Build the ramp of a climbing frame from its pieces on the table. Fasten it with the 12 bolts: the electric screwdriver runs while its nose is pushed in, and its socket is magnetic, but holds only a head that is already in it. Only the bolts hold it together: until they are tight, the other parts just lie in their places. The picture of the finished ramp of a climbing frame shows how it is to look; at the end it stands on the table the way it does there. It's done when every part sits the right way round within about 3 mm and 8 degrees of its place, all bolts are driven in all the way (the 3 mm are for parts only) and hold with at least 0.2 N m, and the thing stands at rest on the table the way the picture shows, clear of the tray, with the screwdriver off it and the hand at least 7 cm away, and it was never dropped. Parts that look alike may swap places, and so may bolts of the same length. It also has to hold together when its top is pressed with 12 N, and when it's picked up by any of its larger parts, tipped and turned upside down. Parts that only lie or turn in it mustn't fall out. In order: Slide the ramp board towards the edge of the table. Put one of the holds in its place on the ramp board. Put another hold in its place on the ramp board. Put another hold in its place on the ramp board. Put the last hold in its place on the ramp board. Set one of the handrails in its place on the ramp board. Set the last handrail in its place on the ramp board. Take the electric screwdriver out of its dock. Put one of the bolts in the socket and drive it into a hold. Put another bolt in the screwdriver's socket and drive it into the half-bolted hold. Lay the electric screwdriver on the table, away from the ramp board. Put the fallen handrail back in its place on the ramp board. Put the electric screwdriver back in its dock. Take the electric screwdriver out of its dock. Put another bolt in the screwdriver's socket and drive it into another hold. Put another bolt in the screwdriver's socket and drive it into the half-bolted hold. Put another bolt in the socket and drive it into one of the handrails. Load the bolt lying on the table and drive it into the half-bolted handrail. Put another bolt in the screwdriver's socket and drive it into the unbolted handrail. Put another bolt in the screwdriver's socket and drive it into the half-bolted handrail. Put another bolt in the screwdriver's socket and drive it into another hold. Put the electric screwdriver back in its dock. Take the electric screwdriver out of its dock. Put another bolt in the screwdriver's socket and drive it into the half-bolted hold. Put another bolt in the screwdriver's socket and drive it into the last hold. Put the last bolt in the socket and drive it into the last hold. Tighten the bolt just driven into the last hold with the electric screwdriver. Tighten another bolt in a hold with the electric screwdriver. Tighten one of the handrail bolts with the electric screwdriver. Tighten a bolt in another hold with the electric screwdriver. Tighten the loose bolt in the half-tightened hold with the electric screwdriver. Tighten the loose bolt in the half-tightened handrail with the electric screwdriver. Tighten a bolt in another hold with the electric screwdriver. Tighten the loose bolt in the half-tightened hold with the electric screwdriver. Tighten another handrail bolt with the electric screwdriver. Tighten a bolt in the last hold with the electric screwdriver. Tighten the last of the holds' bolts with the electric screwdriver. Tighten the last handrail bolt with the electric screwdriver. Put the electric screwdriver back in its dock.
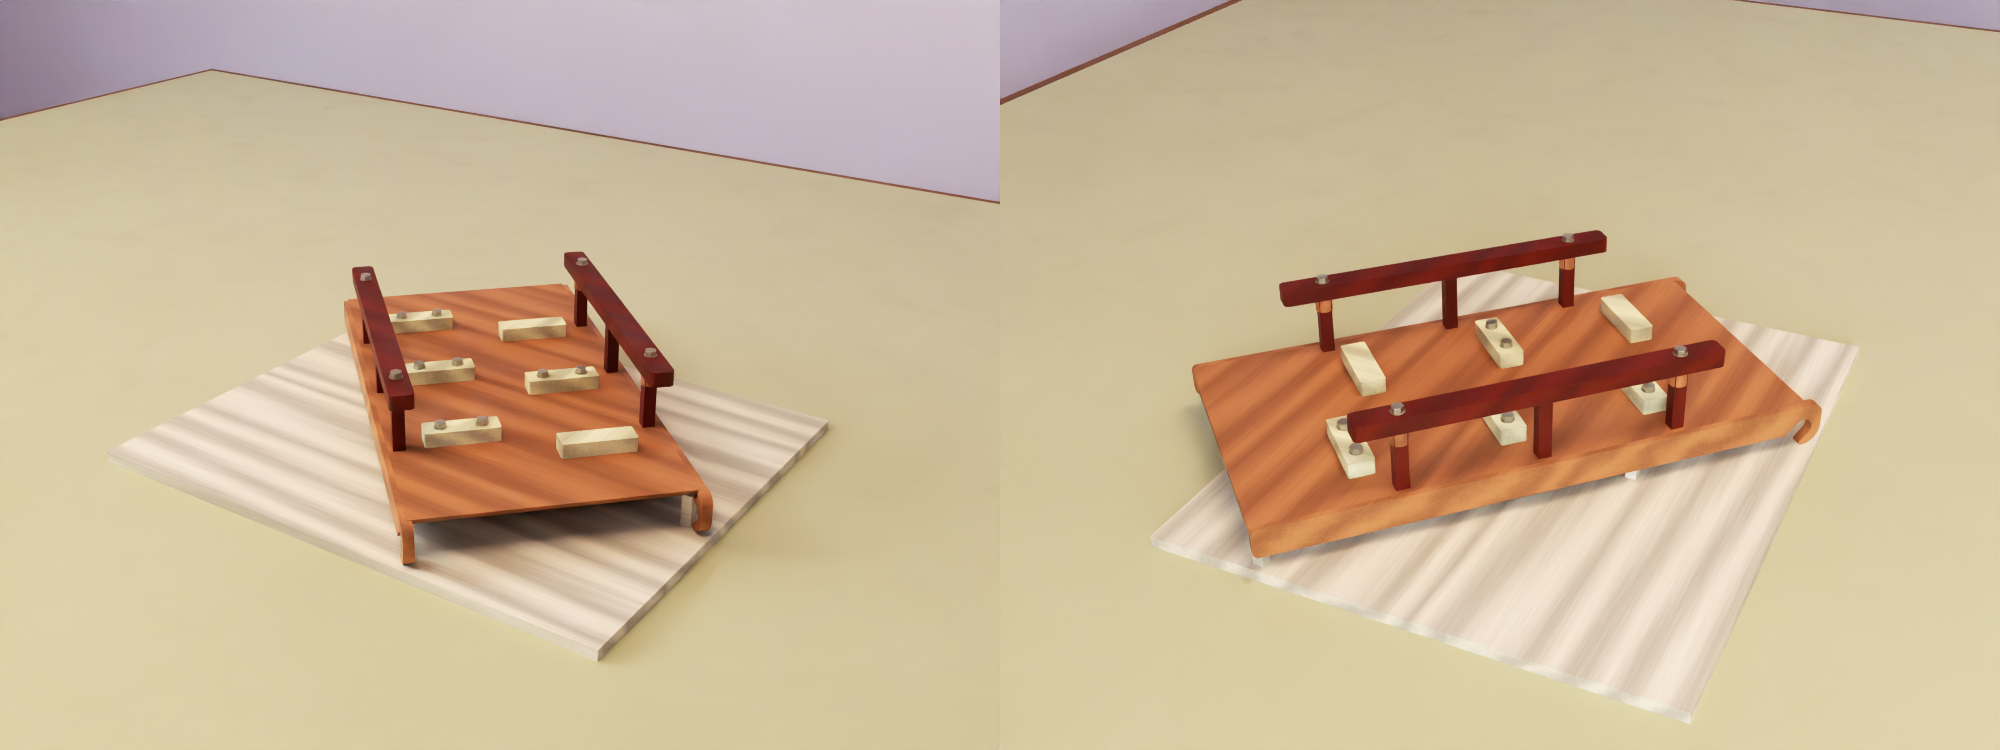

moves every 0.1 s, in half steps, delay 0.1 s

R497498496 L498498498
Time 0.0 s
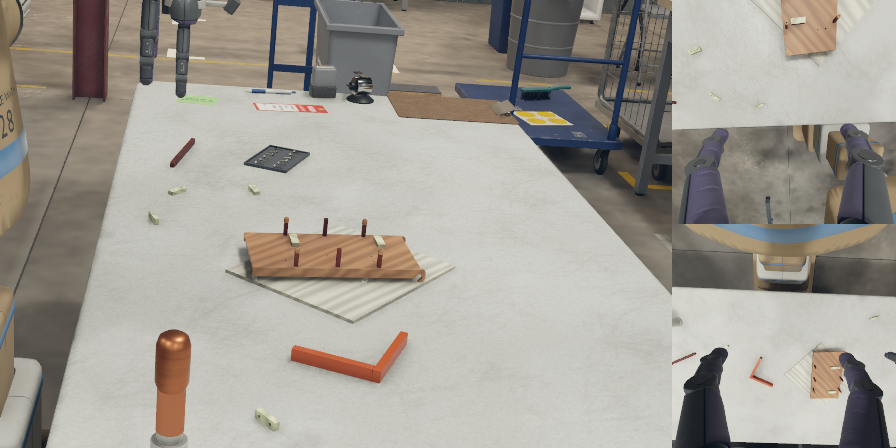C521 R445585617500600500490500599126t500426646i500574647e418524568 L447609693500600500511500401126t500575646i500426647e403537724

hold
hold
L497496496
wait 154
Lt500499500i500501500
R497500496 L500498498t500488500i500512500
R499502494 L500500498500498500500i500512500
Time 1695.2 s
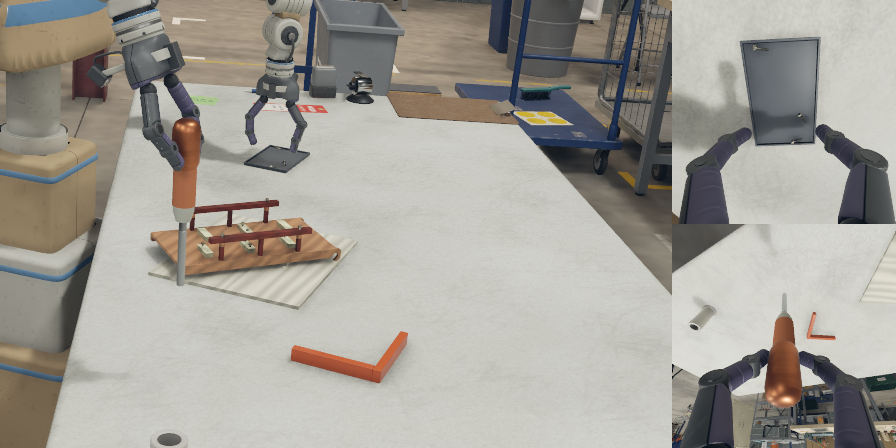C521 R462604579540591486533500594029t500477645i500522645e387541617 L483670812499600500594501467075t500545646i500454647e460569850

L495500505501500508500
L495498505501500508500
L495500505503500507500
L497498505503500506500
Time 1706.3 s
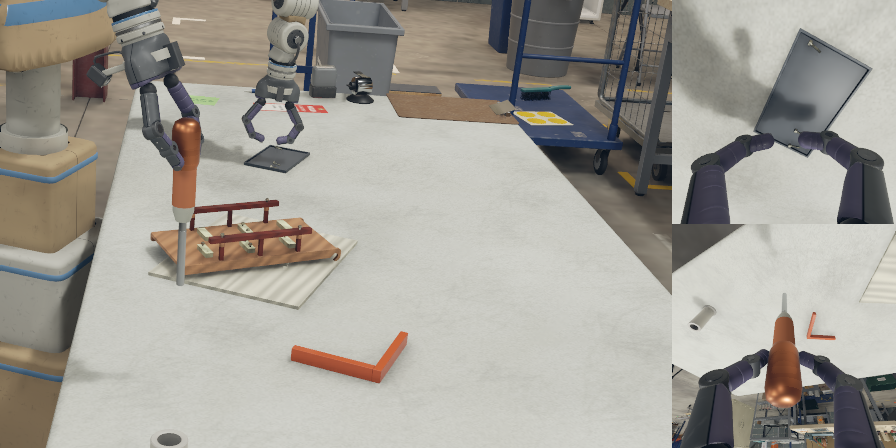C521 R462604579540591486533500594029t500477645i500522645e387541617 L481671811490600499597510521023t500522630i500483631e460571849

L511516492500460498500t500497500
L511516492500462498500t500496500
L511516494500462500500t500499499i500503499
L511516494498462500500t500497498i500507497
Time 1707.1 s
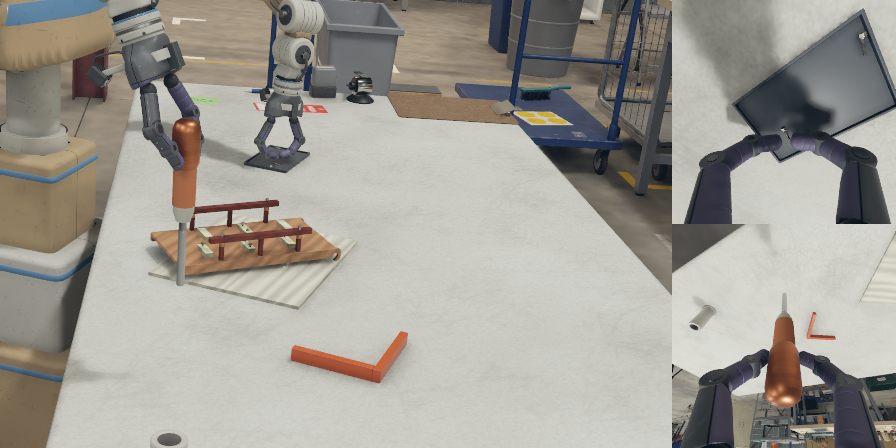C521 R462604579540591486533500594029t500477645i500522645e387541617 L485679808493600494576509564010t500515629i500488628e460578845

L498512502t500500501i500500501
L500506502t500497499i500505499
L498504500t500496498i500509496
Lt500495498i500510495
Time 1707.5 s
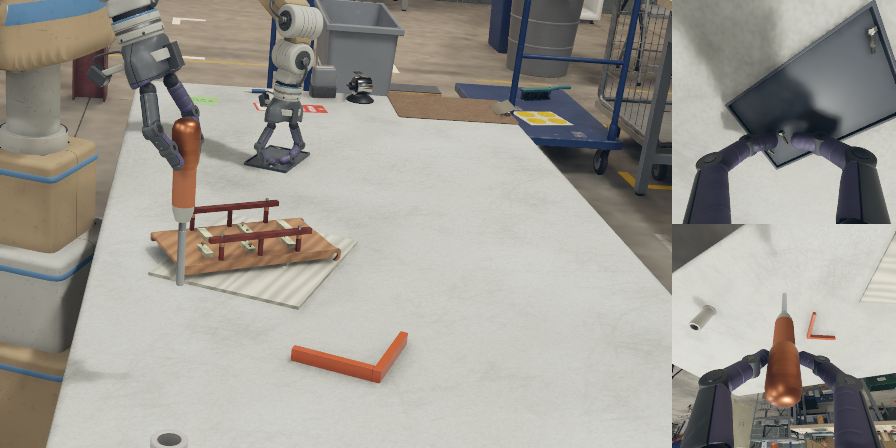C521 R462604579540591486533500594029t500477645i500522645e387541616 L486682808493600494575509565010t500514629i500487630e460580844

Lt500501502i500497501
Li500496503
Lt500502503
Lt500502503i500499501
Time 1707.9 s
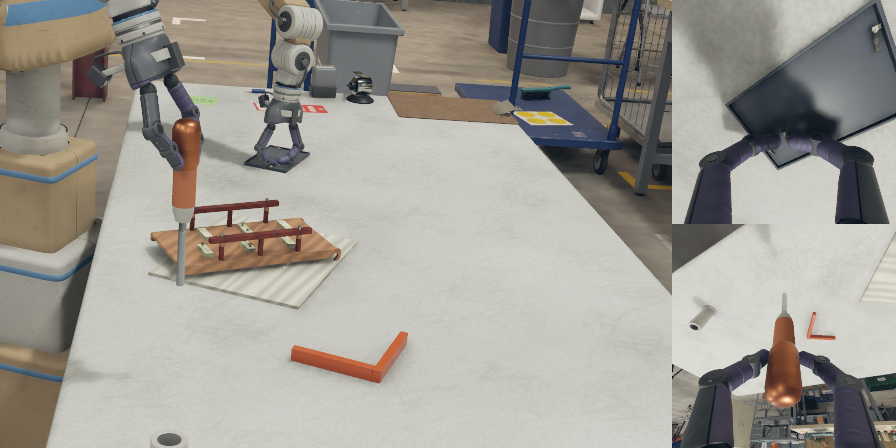C521 R462604579540591486533500594029t500477645i500522645e387541617 L485682808493600494575509565006t500512628i500489630e460580844

L499502504t500501502i500502500
L498504502t500498500i500506497
L496506503t500496498i500510495
Lt500493497i500512493
Li500510495
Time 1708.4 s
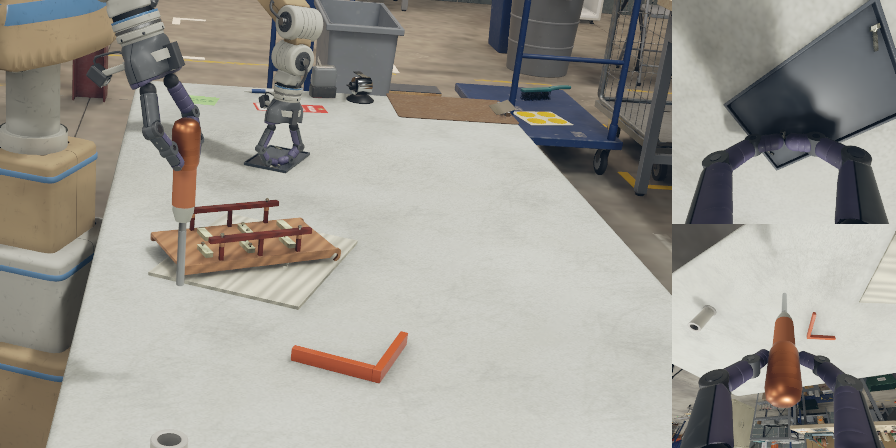C521 R462604579540591486533500594029t500477645i500522645e387541617 L486682808494600494575509565001t500510627i500492629e460581844

hold
hold
L496498503
L495494507
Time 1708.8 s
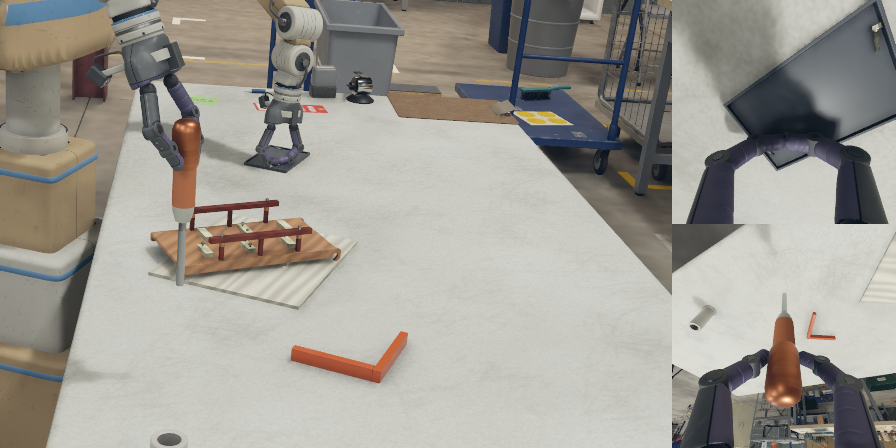C521 R462604579540591486533500594029t500477645i500522645e387541617 L486682808494600494575509565000t500508627i500494628e460581844

L496494511
L497494517t500494498
L498494521t500494497
L499496525
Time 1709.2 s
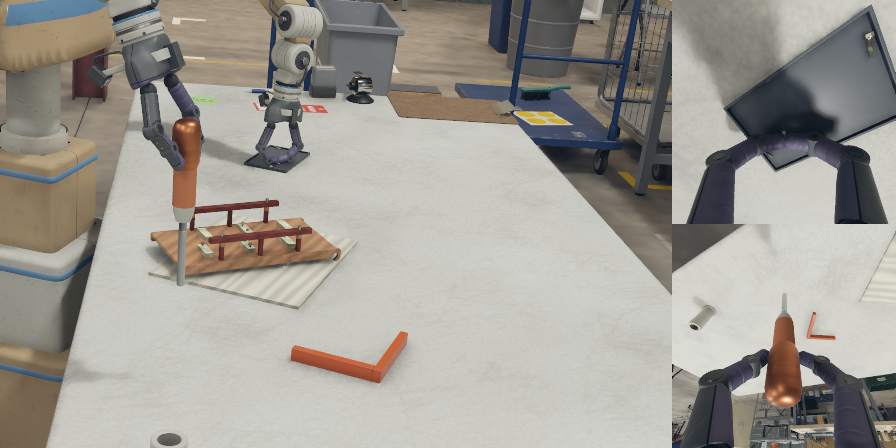C521 R462604579540591486533500594029t500477645i500522645e387541617 L485682809493600494575509565000t500508628i500494628e459580845

L499498527
L499498525
L497498519t500495497
L498498511t500498498i500505497
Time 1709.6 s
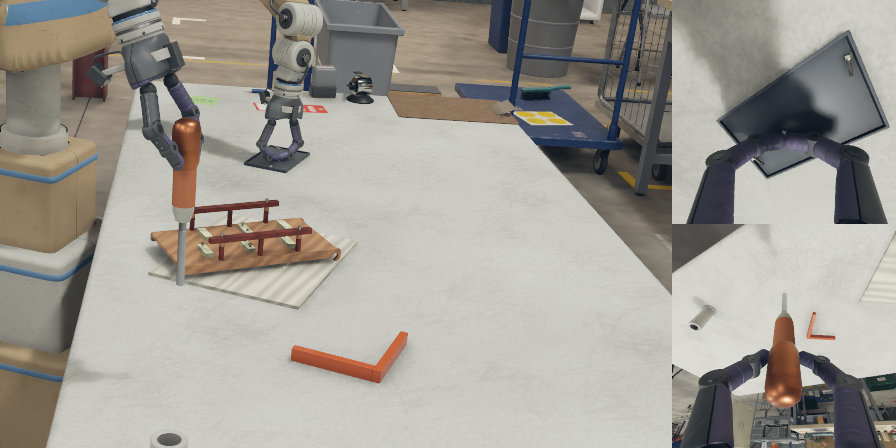C521 R462604579540591486533500594029t500477645i500522645e387541617 L485682813493600494576509565000t500508628i500494629e458579848

Lt500501500i500499500
L498498502t500502500i500498500
Lt500503500i500496500
Li500495501
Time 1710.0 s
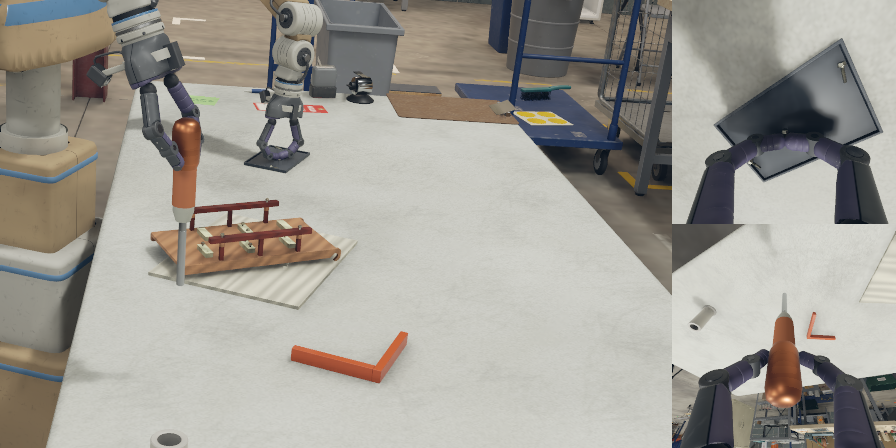C521 R462604579540591486533500594029t500477645i500522645e387541617 L485682815493600494576509565000t500509628i500494629e458579849

Lt500502501
Li500497501
Lt500501502i500498501
L498496502t500501501
L498492502
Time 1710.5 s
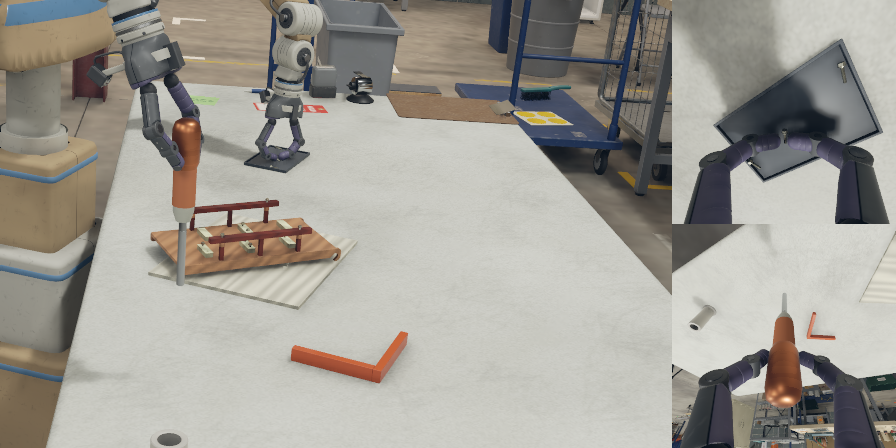C521 R462604579540591486533500594029t500477645i500522645e387541617 L485682815493600494576509565007t500512629i500489630e458579849

L498480502e506486499
L498468502
L498458502
L498452502
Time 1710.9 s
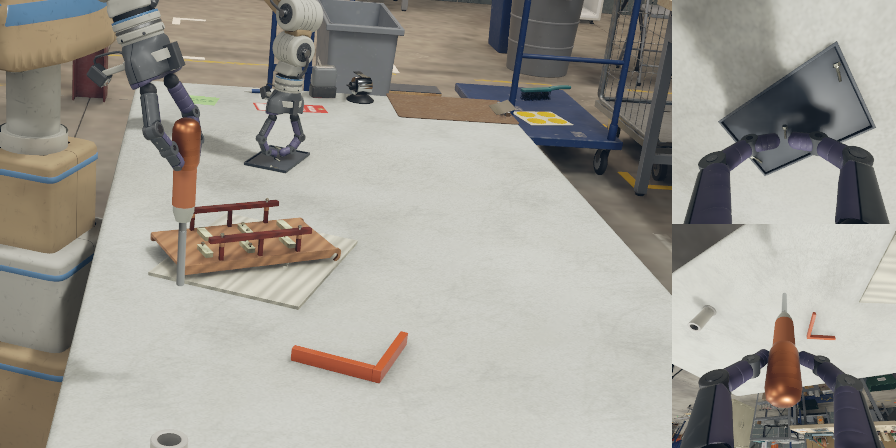C521 R462604579540591486533500594029t500477645i500522645e387541617 L486679815493600494576509565008t500513630i500488630e458577850

L498458502
L498468502
L498482500
L500490500
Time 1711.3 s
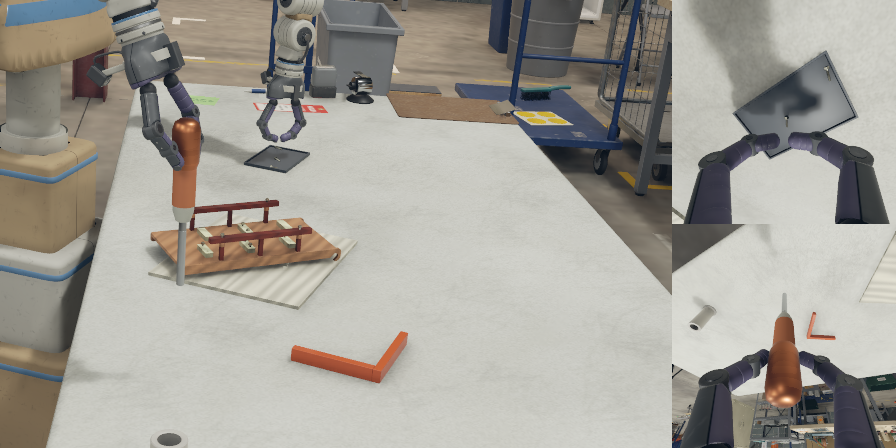C521 R462604579540591486533500594029t500477645i500522645e387541617 L485671816494600494576509565008t500513630i500488630e457573853

hold
hold
hold
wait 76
L498502500502500498500
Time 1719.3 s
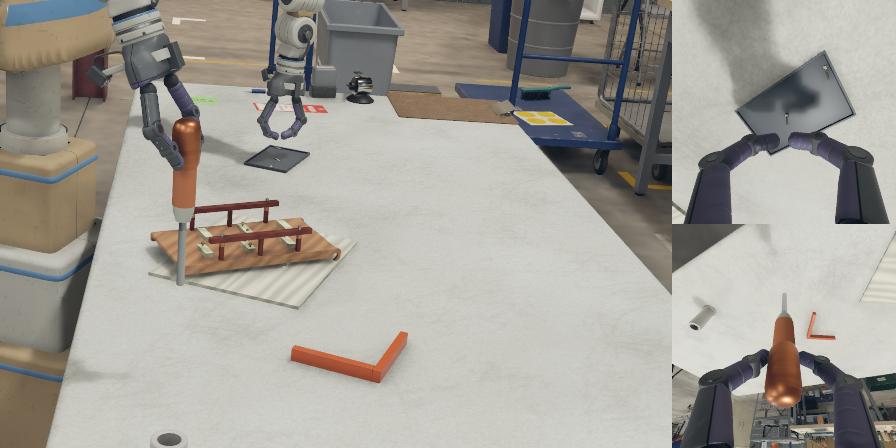C521 R462604579540591486533500594029t500477645i500522645e387541617 L486670815493600494576509565008t500513630i500488630e458572853

L498508500503500495500
L498516500507500493500
L500522500508500490500
L500518498506500491500
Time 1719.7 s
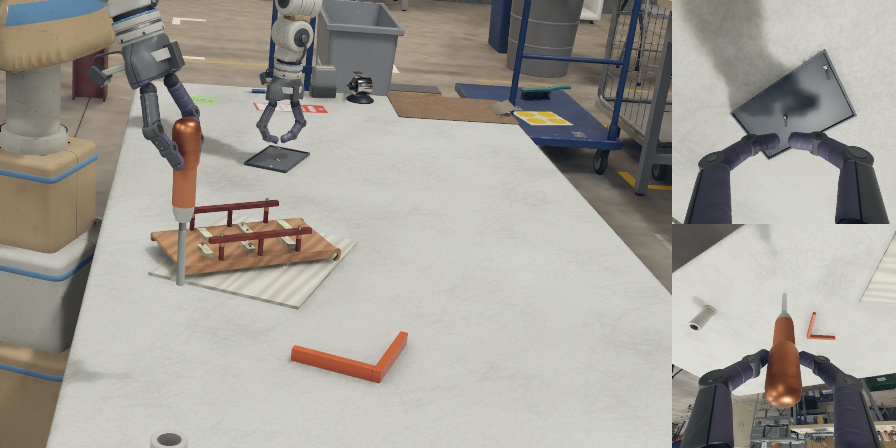C521 R462604579540591486533500594029t500477645i500522645e387541617 L486672815497600497576504565008t500513630i500488630e458573852

L500510500505500493500
hold
hold
hold
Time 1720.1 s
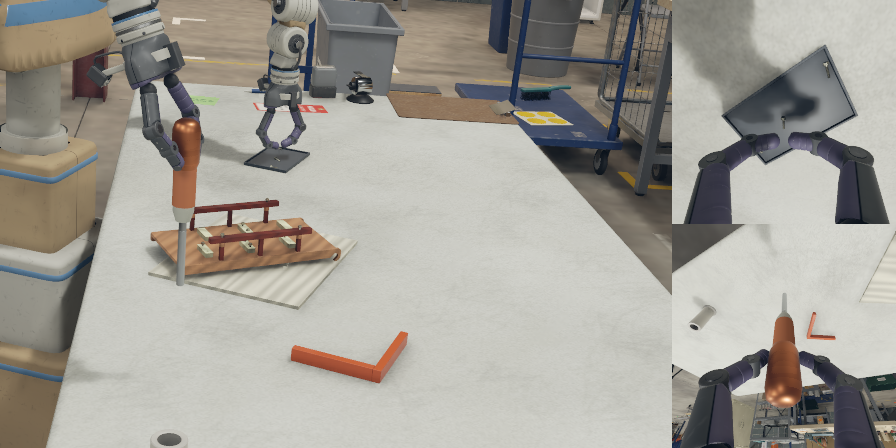C521 R462604579540591486533500594029t500477645i500522645e387541617 L486674815501600500576499565008t500513630i500488630e458575851

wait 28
L498502500
L496510503
L496520503500498500500
L496528501
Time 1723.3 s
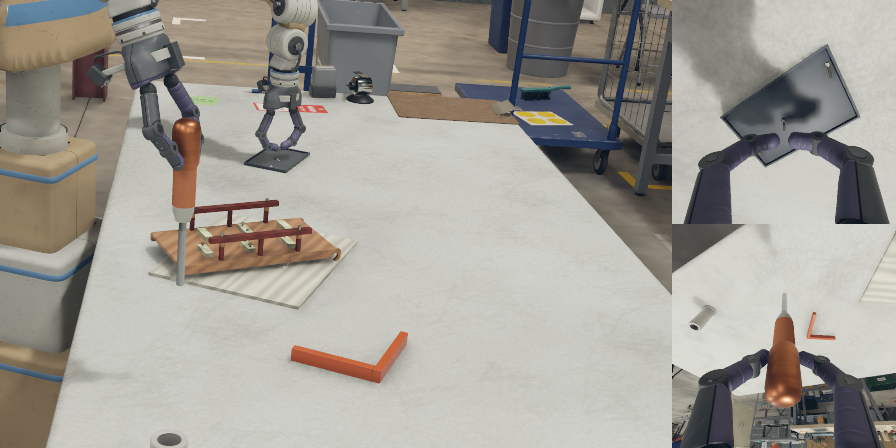C521 R462604579540591486533500594029t500477645i500522645e387541617 L486676815501600500576499565008t500513630i500488630e458575851

L496528501
L496522503
L496514503
L498508502t500499500
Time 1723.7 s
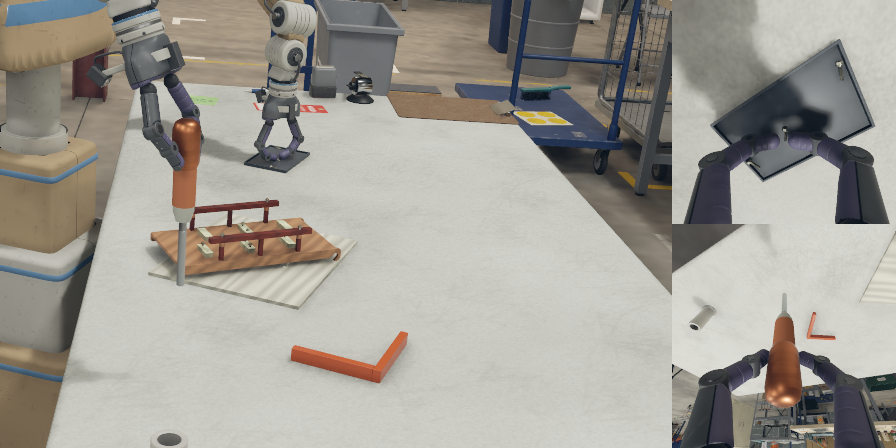C521 R462604579540591486533500594029t500477645i500522645e387541617 L486682815500600500575500566008t500513630i500488630e458579849

R497494505 Li500500501
R498494509 Lt500498501i500501501
R500496520502498500500 L498504502t500499499i500503499
R500496535504496499500 Lt500495498i500508497
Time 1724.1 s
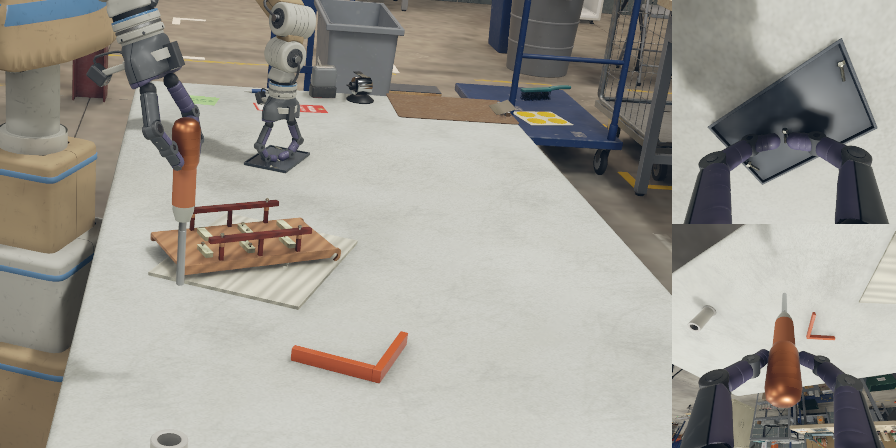C521 R462604580540591486533500594029t500477645i500522645e387541617 L486682815501600500575499566005t500511629i500489630e458579849

R501496557508494499500 Lt500493496i500512494
R502496577511494496500 Lt500493497
R503498589513492495500 L496502501i500509495
R503498591513492495500 Lt500494498
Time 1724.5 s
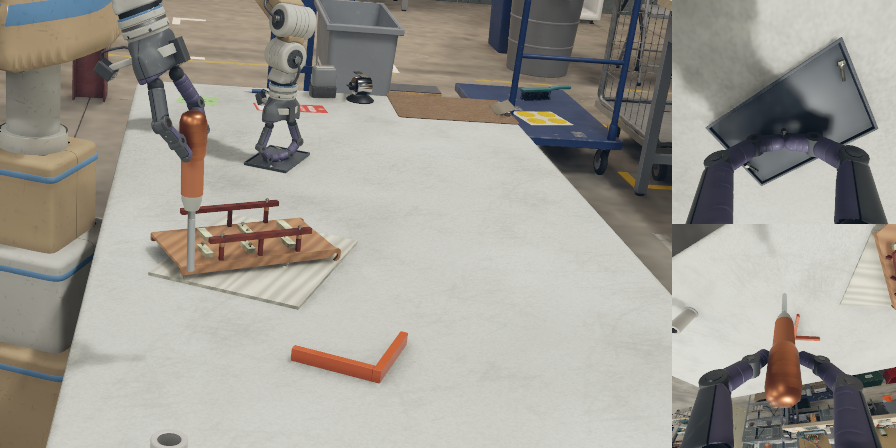C521 R463605592542591493529494595029t500477645i500522645e383541615 L486682815501600500575499566000t500508627i500493628e458579849

R503500593513490495500
R501500593513490495500
R501502593513490495500
R503500591513492495500 L498498500
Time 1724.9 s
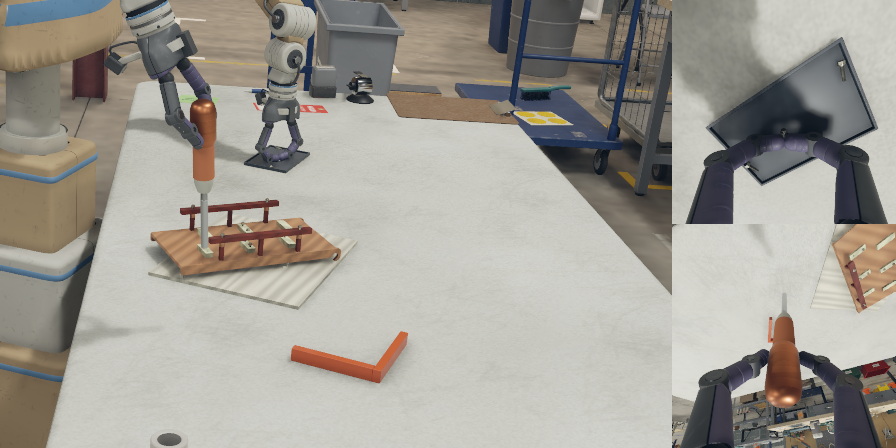C521 R464605610545589504523485596029t500477645i500522645e379544613 L486682815501600500575499566000t500508627i500493628e458579849

R503502593513492495500e502504500 L498492500i500510495
R503504593513490495500 L496488501t500494497
R503506591515490495500 L496486503t500494497i500511494
R503506589515492493500 L498488502t500493496i500511493
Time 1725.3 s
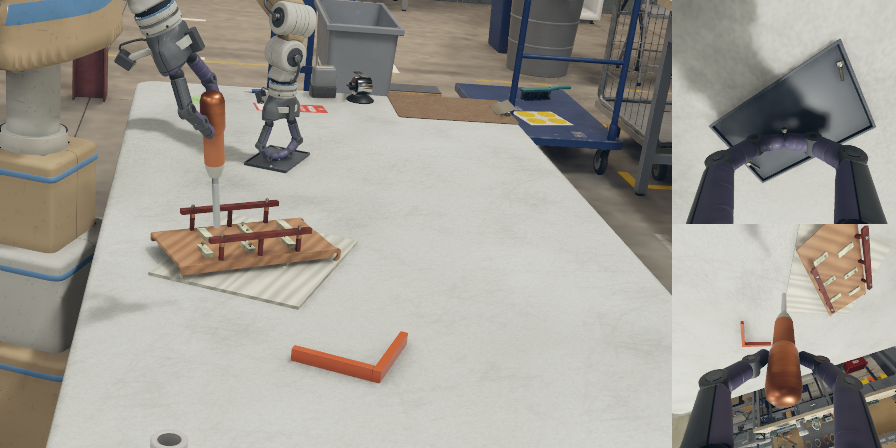C521 R466607629547587514517476596029t500477645i500522645e379545612 L486681815501600500575499566000t500507628i500494629e458579849

R502506587513492493500 L500482498500496500500
R503504591513492493500 L499472496500490500500
R505504593515490493500 L497464484500472500500t500495498i500508496
R503506593515490493500e522508506 L496464468500452500500t500498499i500504498
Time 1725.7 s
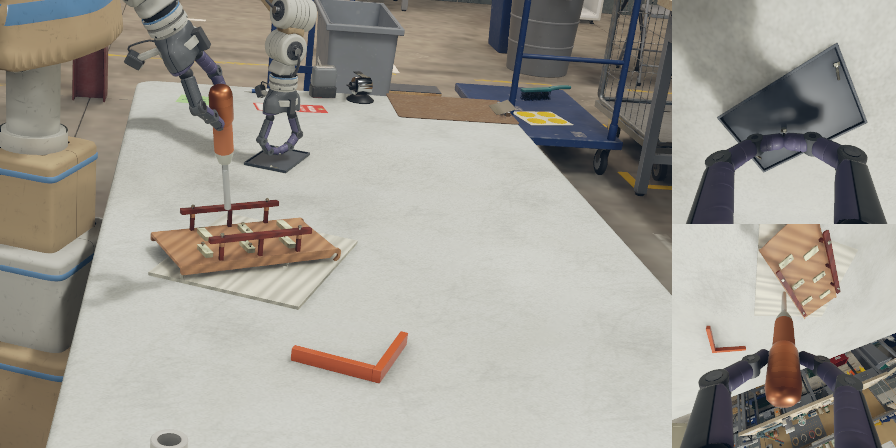C521 R467609645550584523511468594029t500477645i500522645e380548612 L486678815501600500573499568000t500507628i500494629e458577850

R503508593513492491500 L497470452500432502500t500499500
R503510591513492491500 L497478443500416502500
R503512589513492491500 L495486442501408504500
R503510593513492491500 L495488440499404506500t500498499e519512452
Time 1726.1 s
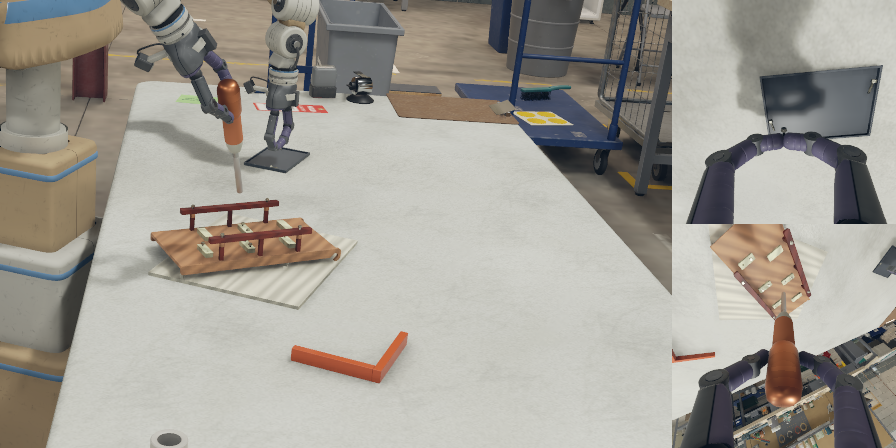C521 R469612666552578534503458591029t500477645i500522645e385550613 L485672805500600500529500596000t500507629i500494629e460577845

R502510595513492491500e538516517 L495490440497400517500e522502445
R501510589513492491500 L499490443493398526500e520498445
R501510591513492491500 L499490441488394533500e514498455
R503512591513494491500 L497494443482396536500
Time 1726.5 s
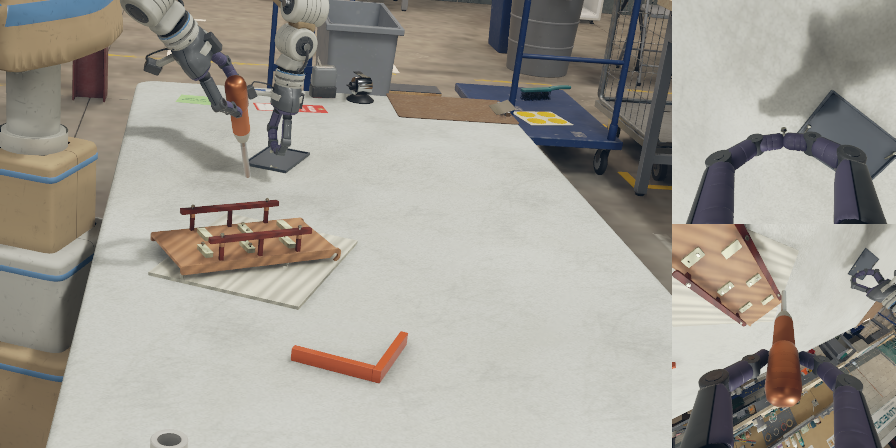C521 R470614685555572543496451587029t500477645i500522645e392554617 L485670792488599494459501591000t500507629i500494629e464578835

R504512595513494491500 L496494446476398535500
R506512595512494490500 L496494448470398534500
R505510591512494490500 L495496450467410531500
R505510591512494490500e544536538 L494496446464424527500
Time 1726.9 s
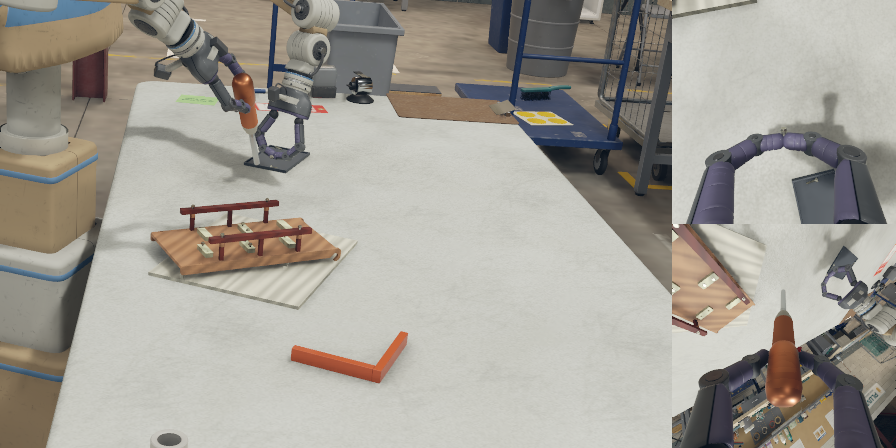C521 R472617702557565551490445583029t500477645i500522645e401560622 L484670781479592469413496549000t500507629i500494629e462583835

R506514586513494491500 L494496446464446523500
R505518578511494492500 L495494444461464522500i500505497
R506522562 L499494449463480517500t500497499
R505526546503498495500 L496498458470490514500i500506496
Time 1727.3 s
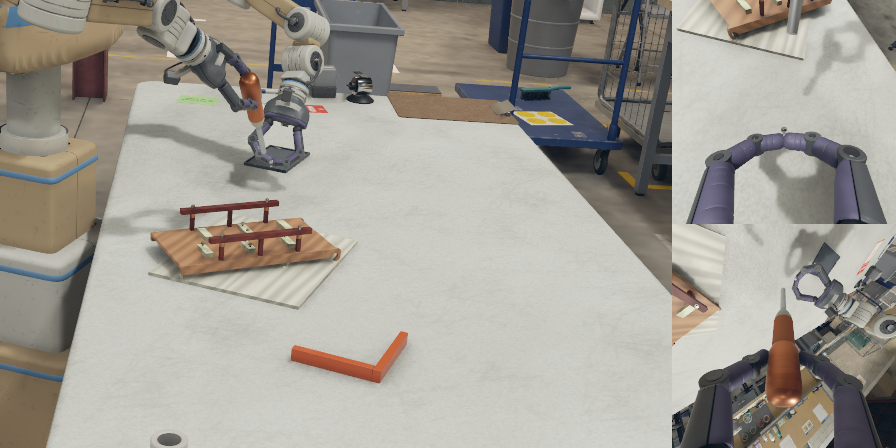C521 R474621722558557558482439577029t500477645i500522645e410568630 L483669767481575436402484510000t500507629i500494629e456592841

R504526532 L495500472480494510500t500496498i500507496
R502522522 L495500483i500508495
R500512512 L497496493494500501500t500495497i500509494
R499506506 L495496497498500498500i500510494
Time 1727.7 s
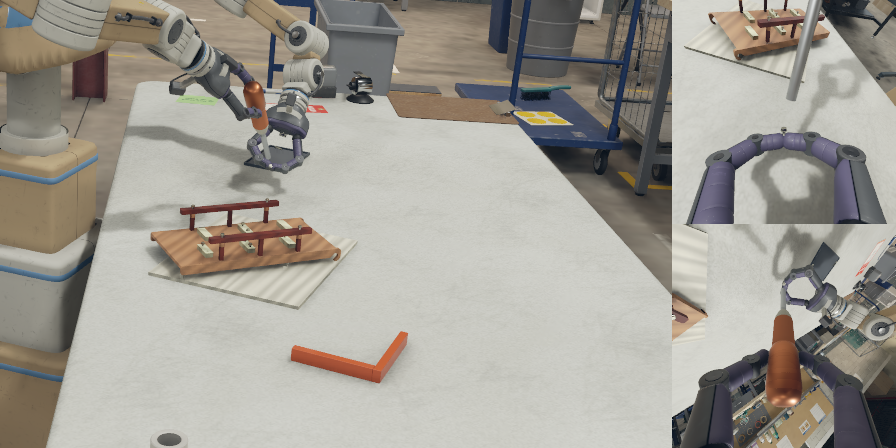C521 R475627729558556559481439577029t500477645i500522645e413574636 L483669762479565427403479509000t500506629i500494630e455596838

Lt500496498i500509495
R498496498502500500500 Lt500498499i500505497
hold
R498496498
